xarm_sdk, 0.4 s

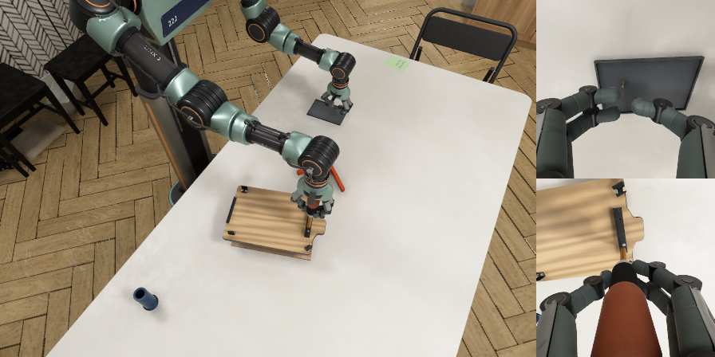R 655 -244 234, -1 -2 -100, 97 24 -1, 18, tips 0 -22 145, 12 15 146, -12 12 146. L 487 305 52, -6 12 -99, -100 1 6, 11, tips 0 15 129, 12 -13 131, -12 -13 131. Base. Camera 829 -682 1088, -32 45 -83, 85 52 -5
right.set_servo_cartesian([654.6, -243.7, 234.4, -179.5, 0.8, 103.7])
right.set_gripper_position(122)
right.move_thumb(0.0, -21.7, 144.5)
right.move_index(11.5, 14.8, 146.2)
right.move_middle(-11.5, 12.3, 145.8)
left.set_servo_cartesian([487.2, 304.7, 51.8, 176.6, 6.6, -91.2])
left.set_gripper_position(72)
left.move_thumb(0.0, 14.5, 129.3)
left.move_index(11.5, -13.5, 130.6)
left.move_middle(-11.5, -12.9, 130.7)
base.move(0.0, 0.0, 0.0)

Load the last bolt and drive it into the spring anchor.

right.set_servo_cartesian([654.6, -243.4, 235.4, -179.5, 0.8, 103.7])
right.set_gripper_position(22)
right.move_thumb(0.0, 9.4, 129.5)
right.move_index(11.5, -11.3, 132.3)
right.move_middle(-11.5, -12.7, 132.8)
left.set_servo_cartesian([489.5, 303.8, 50.1, 175.4, 1.3, -138.1])
left.move_thumb(0.0, 14.4, 129.2)
left.move_index(11.5, -13.2, 130.3)
left.move_middle(-11.5, -13.8, 129.9)
base.move(0.2, -0.2, 0.0)
